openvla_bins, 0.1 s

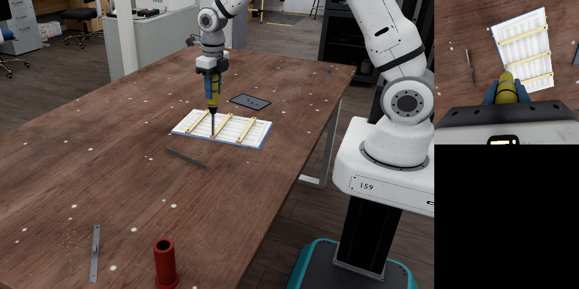R -13 -163 1135, 0 86 51, 56 -43 71, 34. Base. Camera 603, 0 -86 -51

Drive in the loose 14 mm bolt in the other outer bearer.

128 125 126 128 128 128 3 128 128 128
